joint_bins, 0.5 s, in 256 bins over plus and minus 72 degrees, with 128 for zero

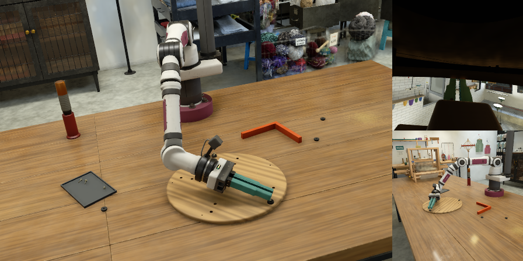R joints 17 81 59 71 76 22, 617 37 37, 56 77 -30, -80 59 1, 6. Camera 1395 -280 634, -88 19 -45, 25 96 -10

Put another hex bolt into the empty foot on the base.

128 130 127 130 129 124 2
